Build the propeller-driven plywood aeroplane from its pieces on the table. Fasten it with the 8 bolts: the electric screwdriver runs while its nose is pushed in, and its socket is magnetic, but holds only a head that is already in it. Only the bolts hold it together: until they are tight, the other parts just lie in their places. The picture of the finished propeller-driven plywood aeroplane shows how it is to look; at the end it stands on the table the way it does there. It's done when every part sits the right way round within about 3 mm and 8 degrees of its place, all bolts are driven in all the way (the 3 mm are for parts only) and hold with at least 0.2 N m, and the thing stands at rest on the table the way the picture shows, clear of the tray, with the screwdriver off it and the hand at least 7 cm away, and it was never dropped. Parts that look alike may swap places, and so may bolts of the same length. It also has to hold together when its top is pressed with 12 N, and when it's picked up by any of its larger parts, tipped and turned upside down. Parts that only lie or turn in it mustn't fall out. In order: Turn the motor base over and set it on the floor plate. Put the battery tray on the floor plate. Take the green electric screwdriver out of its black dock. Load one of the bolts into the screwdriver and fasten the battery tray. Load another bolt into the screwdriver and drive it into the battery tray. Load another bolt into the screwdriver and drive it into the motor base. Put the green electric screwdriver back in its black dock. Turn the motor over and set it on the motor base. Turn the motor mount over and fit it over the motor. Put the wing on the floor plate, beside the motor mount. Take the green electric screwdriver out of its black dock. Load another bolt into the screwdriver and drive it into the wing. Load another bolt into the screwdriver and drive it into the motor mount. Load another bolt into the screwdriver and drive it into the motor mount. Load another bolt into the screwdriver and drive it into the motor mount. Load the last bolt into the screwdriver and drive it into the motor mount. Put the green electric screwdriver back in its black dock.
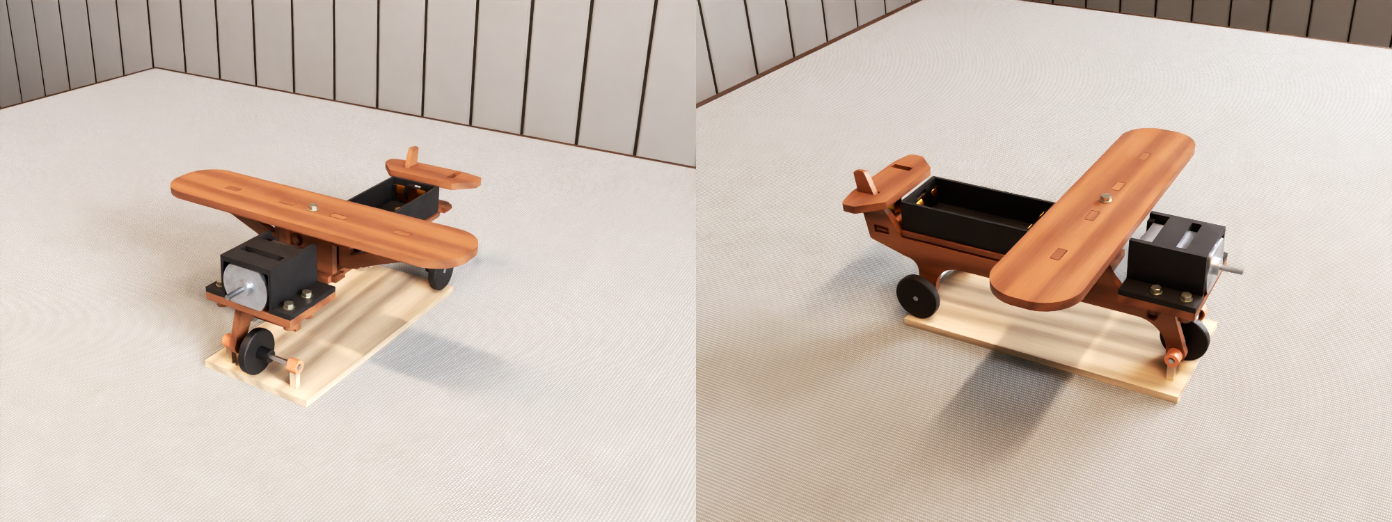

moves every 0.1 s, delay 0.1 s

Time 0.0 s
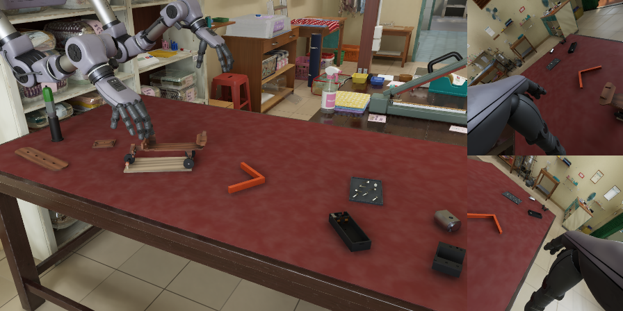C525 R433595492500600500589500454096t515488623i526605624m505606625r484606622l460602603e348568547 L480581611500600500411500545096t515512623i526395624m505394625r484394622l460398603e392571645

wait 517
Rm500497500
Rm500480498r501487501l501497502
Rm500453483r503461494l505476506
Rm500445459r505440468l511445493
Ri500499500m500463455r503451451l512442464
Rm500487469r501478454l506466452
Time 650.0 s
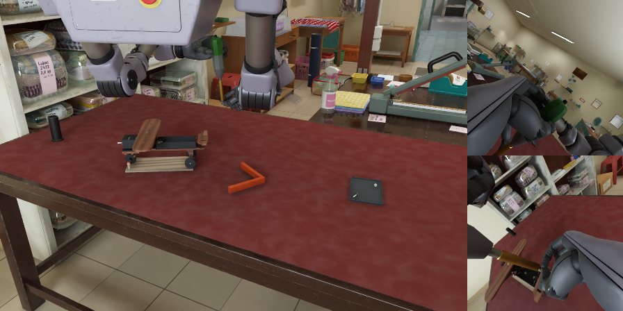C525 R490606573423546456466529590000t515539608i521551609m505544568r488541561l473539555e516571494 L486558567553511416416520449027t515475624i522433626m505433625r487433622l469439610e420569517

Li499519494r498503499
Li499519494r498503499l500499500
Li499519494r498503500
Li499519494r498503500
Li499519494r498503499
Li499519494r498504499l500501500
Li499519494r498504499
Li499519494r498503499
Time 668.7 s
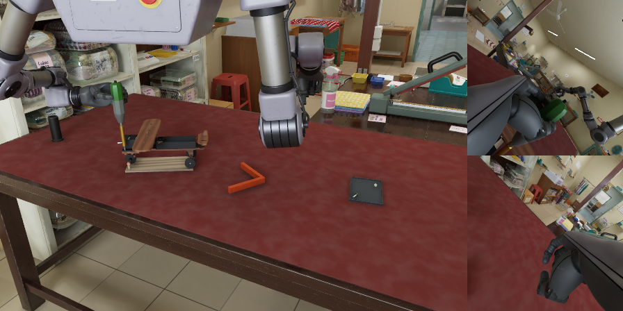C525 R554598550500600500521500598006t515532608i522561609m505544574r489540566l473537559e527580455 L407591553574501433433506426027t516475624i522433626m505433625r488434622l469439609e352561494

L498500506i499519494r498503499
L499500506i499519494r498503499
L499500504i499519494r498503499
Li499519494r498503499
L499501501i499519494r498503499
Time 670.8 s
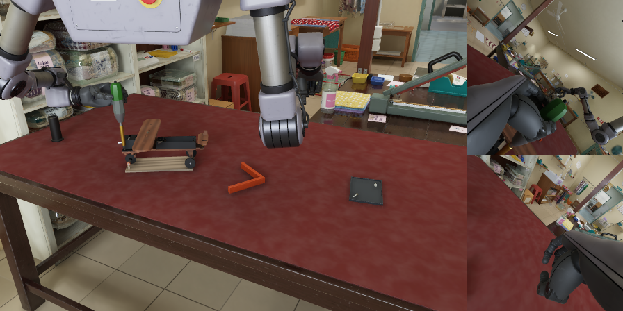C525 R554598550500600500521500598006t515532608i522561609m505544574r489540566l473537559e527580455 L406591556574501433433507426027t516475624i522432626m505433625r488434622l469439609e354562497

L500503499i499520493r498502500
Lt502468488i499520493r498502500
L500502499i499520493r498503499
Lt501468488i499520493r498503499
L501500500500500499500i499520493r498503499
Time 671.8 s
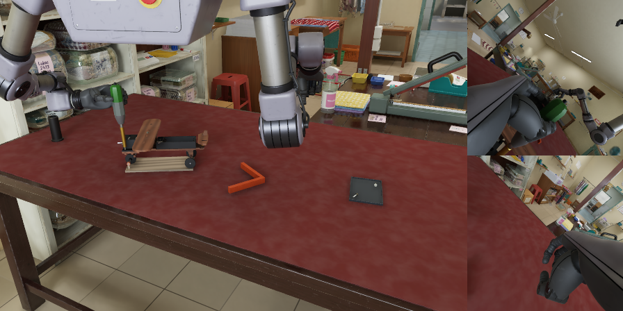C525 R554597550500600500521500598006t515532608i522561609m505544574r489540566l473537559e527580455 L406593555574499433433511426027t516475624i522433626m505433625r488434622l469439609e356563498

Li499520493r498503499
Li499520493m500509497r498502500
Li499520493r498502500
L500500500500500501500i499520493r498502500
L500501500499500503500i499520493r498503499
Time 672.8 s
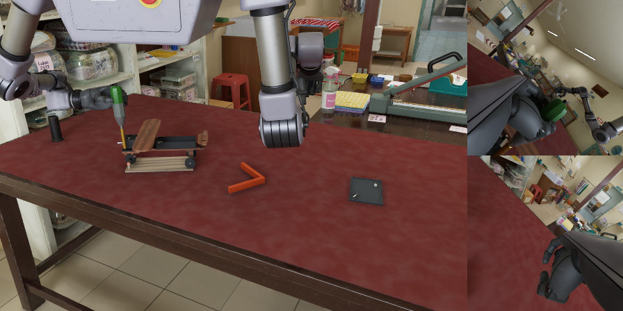C525 R554597550500600500521500598006t515532608i522561609m505544574r489540566l473537559e527580455 L406594556574501433433507426027t515475624i522432626m505433625r487433622l469439609e356563498

Li499520493r498504499
L500503499i499520493r498504499
R500500500 Li499520493r498504499
Li499520493r498503499
Li499520493r498503499
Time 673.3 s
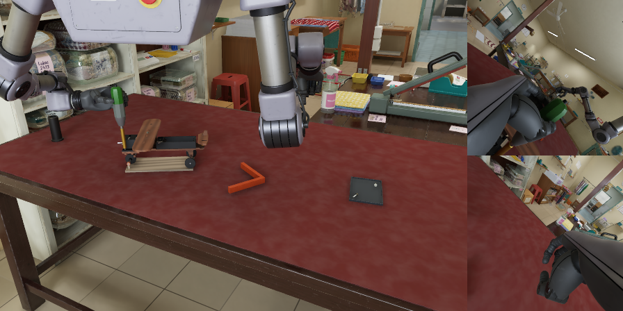C525 R554597550500600500521500598006t515532608i522561609m505544574r489540566l473537559e527580455 L406594556574501433433507426027t516475624i522433626m505433625r487433622l469439609e356563498

L500503500i499520493r498503499
Li499520493r498503499
L500503499i499520493r498503499
L499503499i499520493r498503500
L499503499t502468488i499520493r498503500
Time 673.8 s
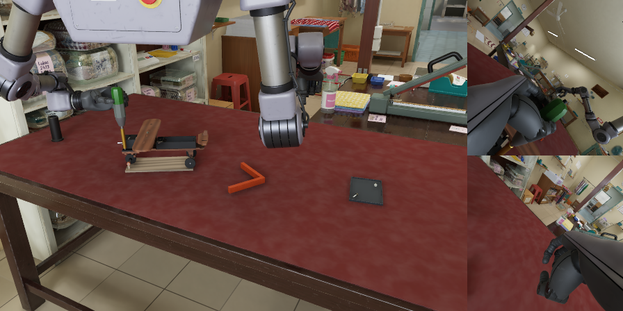C525 R554597550500600500521500598006t515532608i522561609m505544574r489540566l473537559e527580455 L406595556574501433433507426027t516475624i522432626m505433625r487433622l469439609e356563498

Li499520493r498503499
L500503499i499520493r498504499
Li499520493r498504499
L500503499i499520493r498503499
Li499520493r498503499
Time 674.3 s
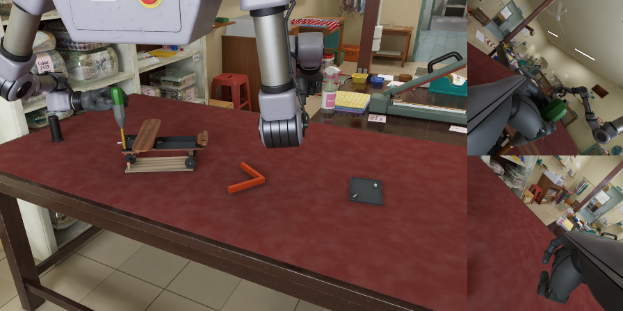C525 R554597550500600500521500598006t515532608i522561609m505544574r489540566l473537559e527580455 L406595556574500433433507426027t516475624i522433626m505433625r488434622l469439609e356563498

L500503499i499520493r498503499
Li499520493r498503499
L499503499i499520493r498503499
L499503499i499520493r498503500
L500503499i499520493r498503500
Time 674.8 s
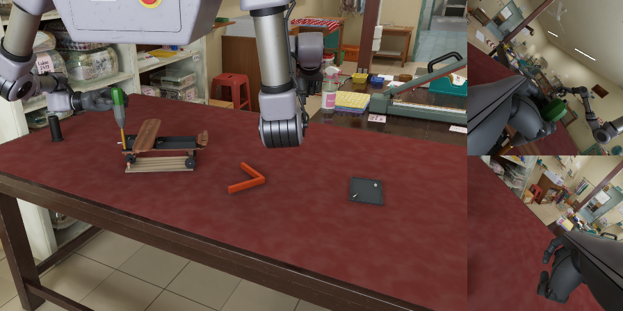C525 R554597550500600500521500598006t515532608i522561609m505544574r489540566l473537559e527580455 L406595556574500433433507426027t516475624i522433626m505433625r487433622l469439609e356563498

L500503499i499520493r498503499
L500503499i499520493m500510496r498504499
Li499520493r498504499
L500503499i499520493r498503499
Li499519494r498503499
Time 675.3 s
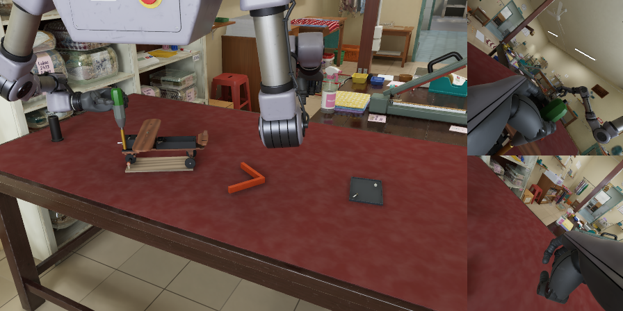C525 R554597550500600500521500598006t515532608i522561609m505544574r489540566l473537559e527580455 L406596556574500433433507426027t516475624i522433626m505433625r487434622l469439609e357563498

L500503499i499519494r498503499
Li499519494r498503499
L500503499i499520494r498503499
Li499520493r498503500
L500503500i499520493r498503500
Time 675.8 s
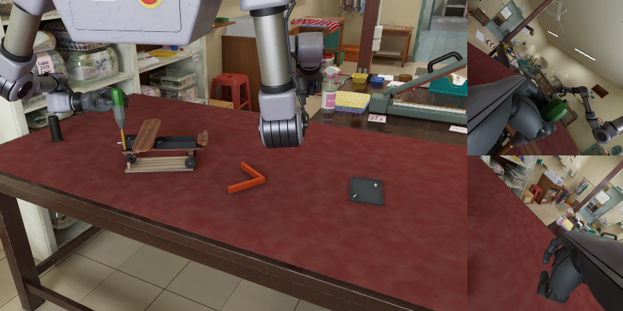C525 R554597550500600500521500598006t515532608i522561609m505544574r489540566l473537559e527580455 L406596556574500433433507426027t516475624i522432626m505433625r487433622l469439609e357563498

Li499520493r498503499
L500503499t501468488i499520493r498504499
Li499520493r498504499
L500504499i499520494r498503499
Li499519494r498503499
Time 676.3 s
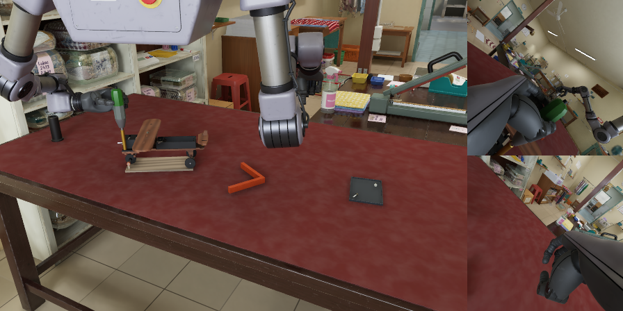C525 R554597550500600500521500598006t515532608i522561609m505544574r489540566l473537559e527580455 L406596556574500433433507426027t516475624i522433626m505433625r487434622l469439609e357563498

Li499520494r498503499
Li499520493r498502500
Li499520493r498502500
Lt502466487i499519494m500508498r498501500
L499503499i499519493r498503499
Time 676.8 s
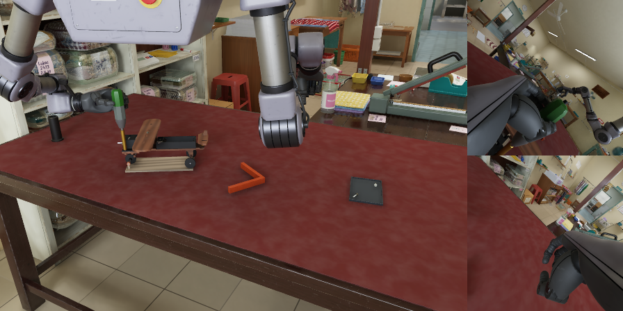C525 R554597550500600500521500598006t515532608i522561609m505544574r489540566l473537559e527580455 L406596556575500433433507426027t515476624i522433625m505434625r488434622l469439609e357563498

Li499519494m500509497r498503499
Lt501468488i499520493m500510496r498503499
Li499520493r498503499
Li499520493r498503499
Li499520494r498503499
Li499520494r498503499
Li499520494r498503500
Li499520493r498503500
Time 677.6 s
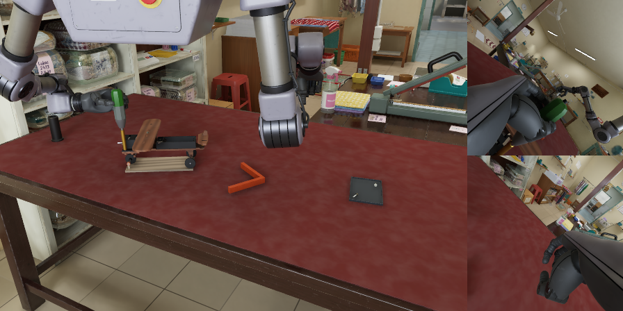C525 R554597550500600500521500598006t515532608i522561609m505544574r489540566l473537559e527580455 L406596556574500433433507426027t516475624i522432626m505433625r487433622l469439609e357563499

Li499520493r498503499
Li499520493r498504499
Li499520493r498504499
Li499520493r498503499
L500502499i499520493r498504499
L500500499i499520493r498504499
L500498499i499520493r498503499
L500497499i499520493r498503499
L500496499i499520493r498503499
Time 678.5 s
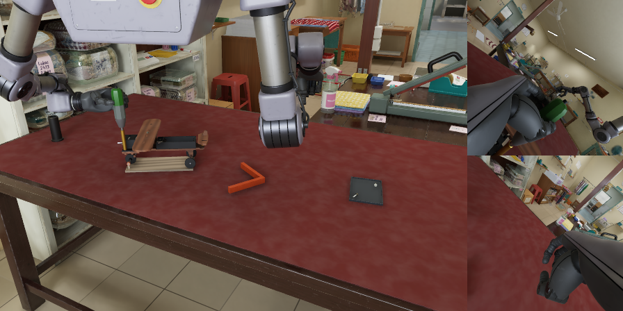C525 R554597550500600500521500598006t515532608i522561609m505544574r489540566l473537559e527580455 L406595556574501433433506426027t515475624i522432626m505433625r487433622l469439609e357563498

L500495499t502468488i499520493r498503499
L500493500i499520493r498503499
L500491501i499519494r498503499
L499492501t504468488i499519494r498503499
L499492501i499519494r498504499
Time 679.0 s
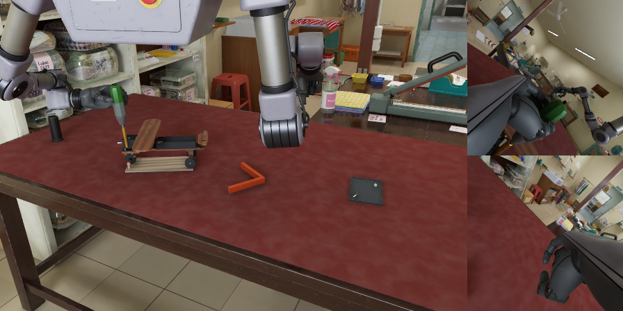C525 R554597550500600500521500598006t515532608i522561609m505544574r489540566l473537559e527580455 L406593555574501433433506426027t513475624i522433625m505433625r487432622l469439609e355562497

L500492501t505468488i499519494r498504499
L500492501i499519494r498504499
L500494500i499519494r498504499
Li499519494r498504499
Lt505468488i499519494r498504499
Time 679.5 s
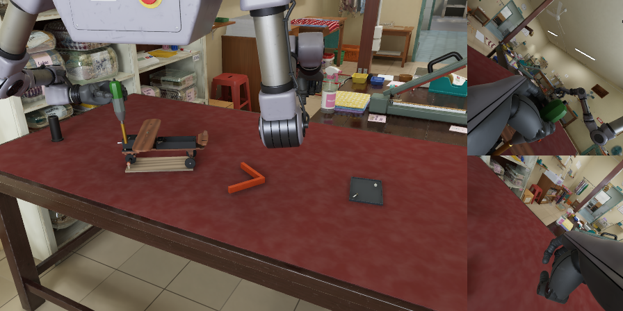C525 R554597550500600500521500598006t515532608i522561609m505544574r489540566l473537559e527580455 L406589555574501433433506426027t514475624i522433626m505433625r487432622l469439609e353561496

Li499519494r498504499
Li499519494r498504499l499500500
Li499519494r498503499
Lt505468488i499519494r498503499
Li499519494r498503499
Lt506468488i499519494r498503499
Li499519494r498503500
Li499519494r498503500
Li499520493r498503500
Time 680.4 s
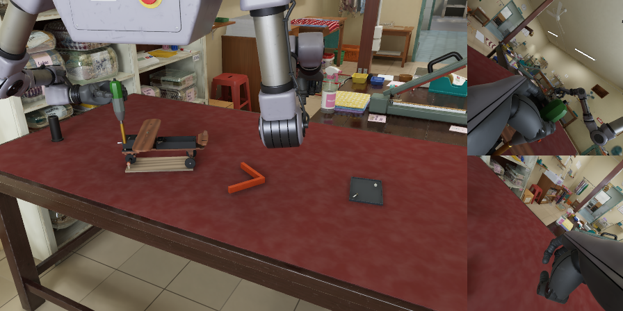C525 R554597550500600500521500598006t515532608i522561609m505544574r489540566l473537559e527580455 L406589555574501433433506426027t515475624i522433626m505433625r487433622l469439609e352561496

Li499520493r498504499
Li499520493m500510497r498504499
Li499519494r498504499
Li499519494r498504499
Li499519494r498503499
Li499520493r498503499
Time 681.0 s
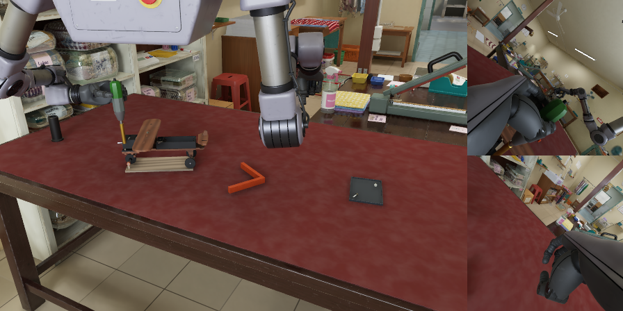C525 R554597550500600500521500598006t515532608i522561609m505544574r489540566l473537559e527580455 L406589555574501433433506426027t515475624i522433626m505433625r487433622l469439609e352561496

Li499520493r498503499
Li499520493r498503499
Li499519493r498503499
Li499519493r498503500
Li499519494r498503500
Li499519494r498503499
Li499519494r498504499
Li499520493r498504499
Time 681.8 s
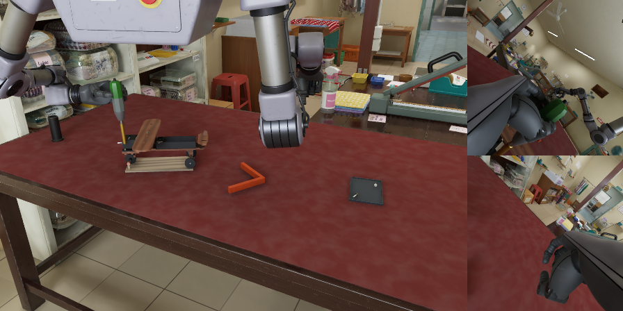C525 R554597550500600500521500598006t515532608i522561609m505544574r489540566l473537559e527580455 L406589555574501433433506426027t515475624i522433626m505433625r487433622l469439609e352561496

Li499520493r498503499
Li499520493r498503499
Li499519494r498503499
Li499519494r498503499
Li499519493r498503499
Li499520493r498503499
Li499520493r498503500
Li499519494r498503500
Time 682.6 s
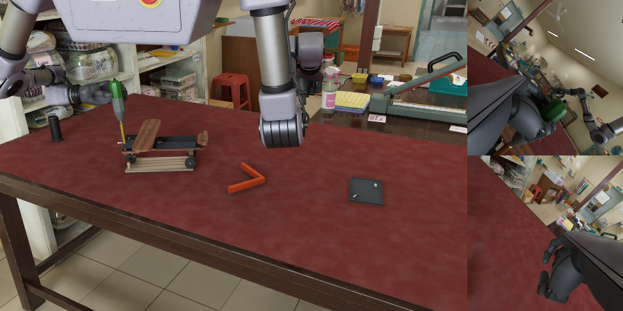C525 R554597550500600500521500598006t515532608i522561609m505544574r489540566l473537559e527580455 L406589555574501433433506426027t515475624i522433625m505433625r487433622l469439609e352561496

Li499519494r498503499
Li499519494r498504499
Li499519493m500510496r498504499
Li499520493r498503499
Li499519493r498503499
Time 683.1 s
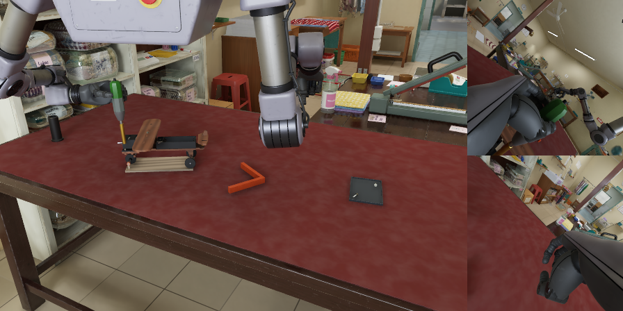C525 R554597550500600500521500598006t515532608i522561609m505544574r489540566l473537559e527580455 L406589555574501433433506426027t515475624i522433625m505433625r487433622l469439609e352561496

Li499519494r498503499
Li499519494r498503500
Li499519494r498503500
Li499519494r498503499
Li499519494r498504499
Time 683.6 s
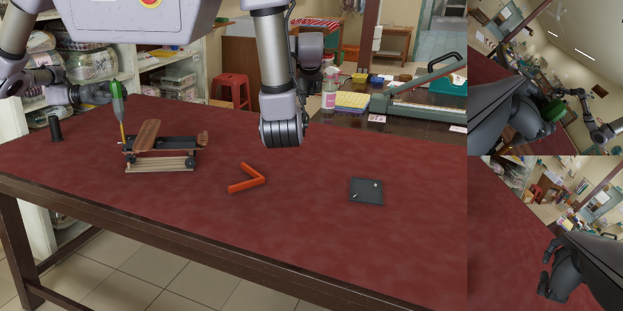C525 R554597550500600500521500598006t515532608i522561609m505544574r489540566l473537559e527580455 L406589555574501433433506426027t515475624i522433625m505433625r487433622l469439609e352561496

Li499519494r498504499
Li499519494r498503499
Li499519494r498503499
Li499519494r498503499
Li499519494r498503499
Li499519494r498503499
Li499519494r498503500
Li499519494r498503500
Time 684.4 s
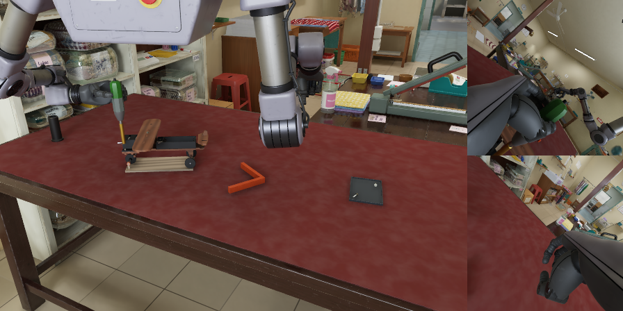C525 R554597550500600500521500598006t515532608i522561609m505544574r489540566l473537559e527580455 L406589555574501433433506426027t516475624i522433625m505433625r487433622l469439609e352561496

Li499519494r498503499
Li499519494r498504499
Li499519494r498504499
Li499519494r498503499
Li499519494r498503499
Li499519494r498503499
Li499519494r498503499
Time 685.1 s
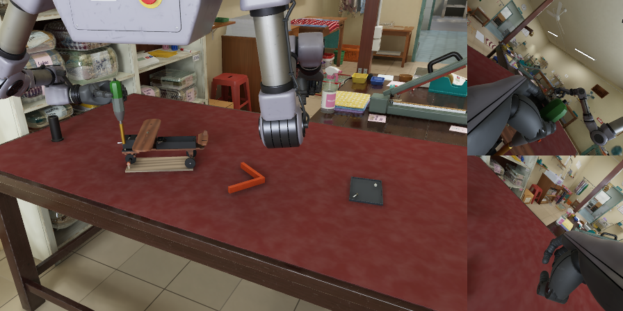C525 R554597550500600500521500598006t515532608i522561609m505544574r489540566l473537559e527580455 L406589555574501433433506426027t516475624i522433625m505433625r487434622l469439609e352561496

Li499519494r498503500
Li499519494r498503500
Li499519494r498503499
Li499519494r498504499
R501502499500502500500t500498500i500502500 L499497500i499519494r498504499
R506508494500507500500t500495500i500505500 L499488500i499519494r498503499
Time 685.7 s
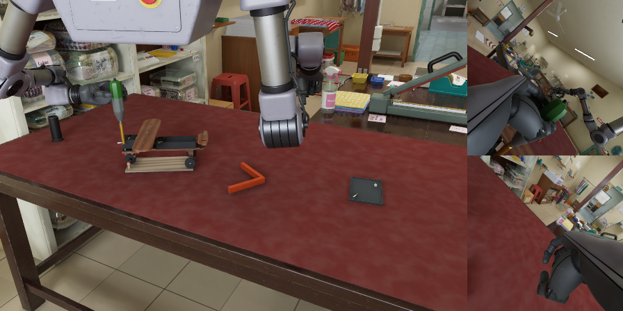C525 R554597550500600500521500598006t515532608i522561609m505544574r489540566l473537559e527580455 L406589555574501433433506426027t516475624i522433625m505433625r488434622l469439609e352561496

R512516488500514500500 L500479500i499519494r498503499
R519526480500522500500 L503471502500499500500i499519494r498503499
R524534475500529500500 L509467507500497500500i499519494r498503499
R528539472500533500500 L518467514500494500500i499519494r498503499
R529540471500534499500 L527471520500492500500i499519494r498503500
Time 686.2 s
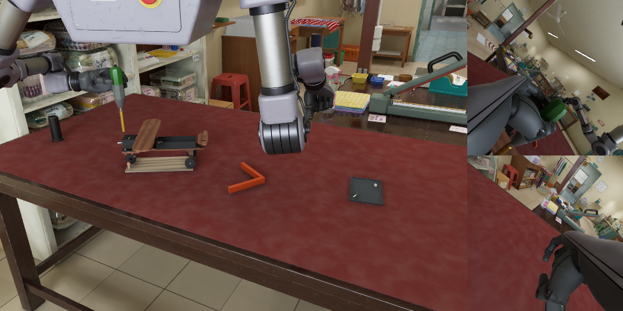C525 R563609541499600500553501585013t515527608i523565610m505544574r489540566l473537559e526580446 L408577557576501435435506424027t516475624i522433625m505433625r487434622l469439609e347556494

R528540470500534499500 L533473525500490500500i499519494r498502500
R527540468500535499500 L536473528500489500500i499519494r498503499
R526539469500534499500 L535474529499488500500i499519494r498504499
R526539470500534499500 L536474530499488500500i499519494r498504499
R527539470499534499500 L535475530500488500500i499519494r498503499
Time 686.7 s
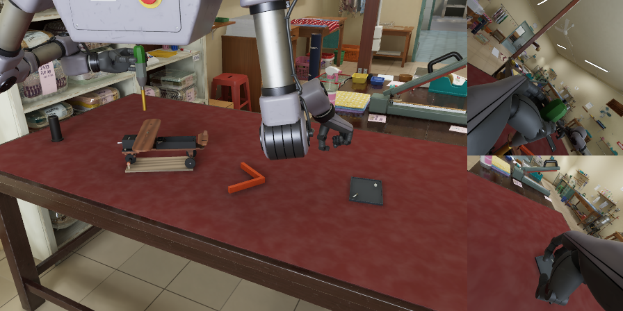C525 R578631524499600501594500535013t515527608i523565610m505544574r489540566l473537559e527578438 L427563572587501451451505413027t516475624i522433625m505433625r488434622l469439609e351559497

R528539468499535499500 L533477528500489500500i499519494r498503499
R528536470500533499500 L525483521500491500500i499519494r498503499
R526535472500531500500 L518488514500494500500i499519494r498503500
R520530477500526500500 L509493507i499519494r498503500
R514522485499518500500 Li499519494r498503499
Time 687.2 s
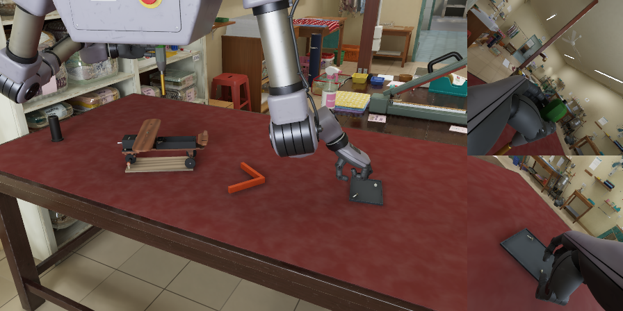C525 R591649510500600501598500480013t515527608i523565610m505544574r489540566l473537559e533578443 L439555582593501462462506408027t516475624i522433625m505433625r487433622l469439609e361565500

R507518492499510500500 Li499519494r498504499
R502514497500504500500 L500500500500499500500i499519494r498504499
Li499519494r498503499
Li499519494r498503499
Li499519494r498503499
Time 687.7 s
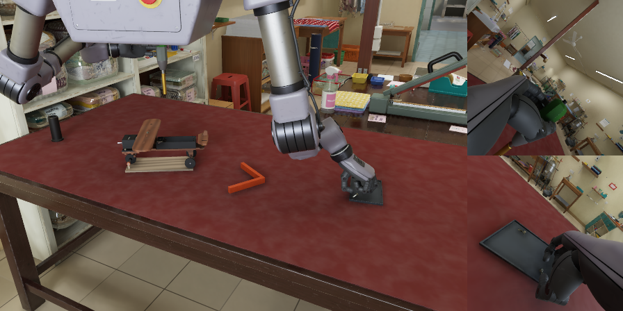C525 R593655507500600500596500471013t515527608i523565610m505544574r489540566l473537559e533578446 L439555582593502463463505407027t516475624i522433625m505433625r487434622l469439609e361565500

R500500500 Li499519494r498503499
Li499519494r498503499
Li499519494r498503500
R501502500 Li499519494r498503500
R501505500 Li499519494r498503499
R503505499 Li499519494r498504499
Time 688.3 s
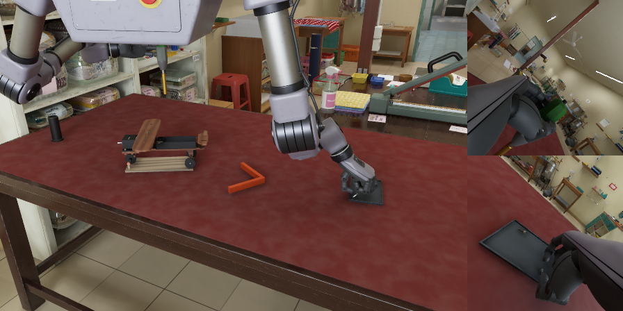C525 R593656507500600500596500471013t515527608i523565610m505544574r489540566l473537559e533578446 L439555582593502463463506407027t516475624i522433625m505433625r487433622l469439609e361565500

R505503499 Li499519494r498504499
R508501498 Li499519494r498503499
R508500498 Li499519494r498503499
R508500497 Li499519494r498503499
R508500497 Li499519494r498503499
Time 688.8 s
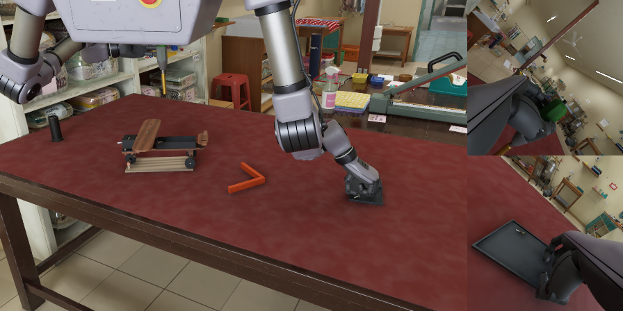C525 R596657506500600500596500471013t515527608i523565610m505544574r489540566l473537559e536578447 L439555582593502463463506407027t516475624i522433625m505433625r487434622l469439609e361565500

R507497498 Li499519494r498503500
R503491499 Li499519494r498503500
R501487500 Li499519494r498503499
R500486499 Li499519494r498504499
R500488500 Li499519494r498504499
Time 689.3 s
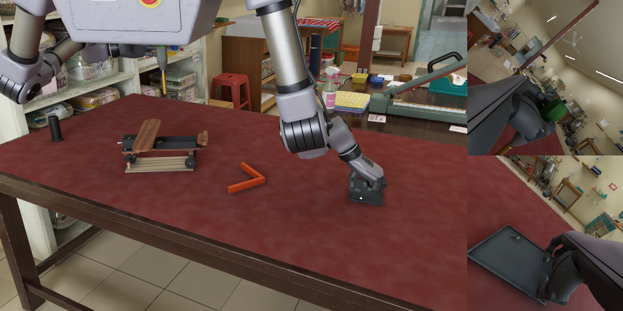C525 R598653505500600500596500471013t515527608i523565610m505544574r489540566l473537559e538577444 L439555582593502463463506407027t516475624i522433625m505433625r488434622l469439609e361565500

Li499519494r498503499
Li499519494r498503499
R500500500 Li499519494r498503499
Li499519494r498503499
Li499519494r498503499
Li499519494r498503500
Li499519494r498503500
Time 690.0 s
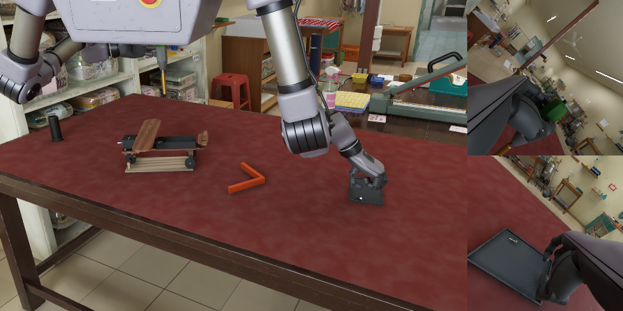C525 R598651505500600500596500471013t515527608i523565610m505544574r489540566l473537559e538577443 L439555582593502463463506407027t516475624i522433625m505433625r487434622l469439609e361565500

Lt504468488i499519494r498503499
Li499519494r498504499
Li499519494r498504499
Li499519494r498503499
Li499519494r498503499
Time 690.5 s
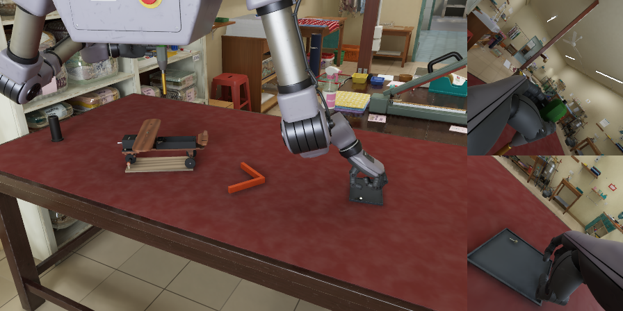C525 R598651505500600500596500471013t515527608i523565610m505544574r489540566l473537559e538577443 L439555582593502463463506407027t515475624i522433625m505433625r487433622l469439609e361565500

Li499519494r498503499
Li499519494r498503499
Li499519494r498503499
Li499519494r498503500
Li499519494r498503500
Li499519494r498503499
Li499519494r498504499
Li499519494r498504499
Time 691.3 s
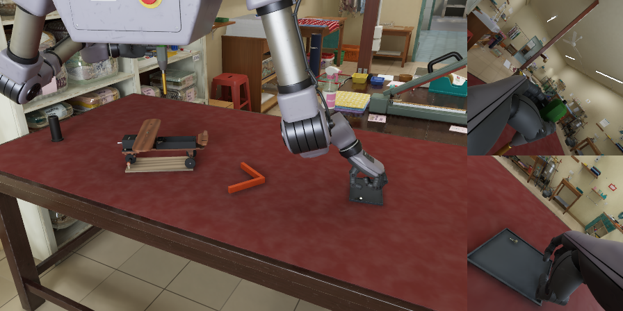C525 R598651505500600500596500471013t515527608i523565610m505544574r489540566l473537559e538577443 L439555582593502463463506407027t515475624i522433625m505433625r487433622l469439609e361565500

Li499519494r498503499
Li499519494r498503499
Li499519494r498503499
Li499519494r498503499
Li499519494r498503499
Li499519494r498503500
Li499519494r498503500
Li499519494r498503499
Li499519494r498504499
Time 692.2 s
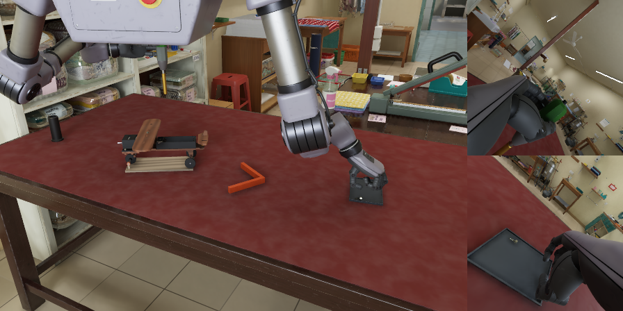C525 R598651505500600500596500471013t515527608i523565610m505544574r489540566l473537559e538577443 L439555582593502463463506407027t515475624i522433625m505433625r487433622l469439609e361565500

Li499519494r498504499
Li499519494r498503499
Li499519494r498503499
Li499519494r498503499
Li499519494r498503499
Li499519494r498503499
Li499519494r498503500
Li499519494r498503500
